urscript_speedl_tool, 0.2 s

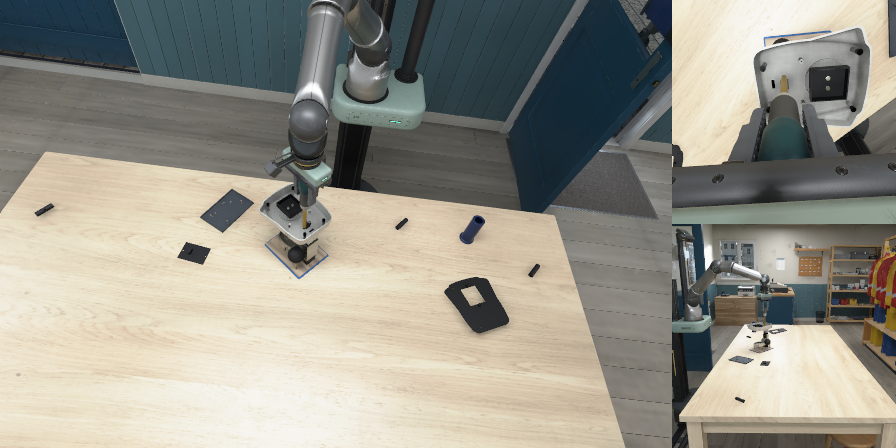R -6 714 577, 0 100 0, -70 0 71, 34. Base. Camera 1788, 8 82 57, 100 -9 0

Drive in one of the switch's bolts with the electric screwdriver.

speedl(in_tool([0.001, 0.000, 0.006, 0.00, 0.00, 0.00]), a=5)
rq_move(198)
set_base([0.000, 0.000, 0.00])
